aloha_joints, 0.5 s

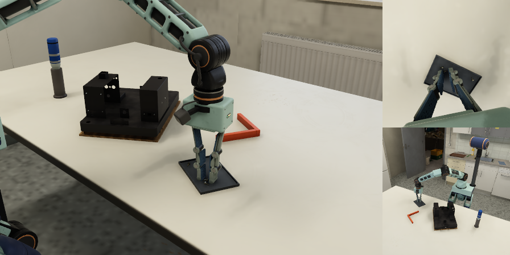R joints 16 63 -53 85 55 60 83, 411 -422 24, 0 0 -100, -27 96 0, 17. Torso joints 302. Base. Camera -203 -953 514, 66 62 -42, 69 -73 0
[0.277, 1.101, -0.917, 1.484, 0.957, 1.050, 1.441, 0.12, 0.302, 0.000, 0.000, 0.000]

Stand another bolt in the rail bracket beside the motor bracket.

[0.273, 1.092, -0.922, 1.487, 0.951, 1.055, 1.448, 0.06, 0.302, 0.000, 0.000, 0.000]
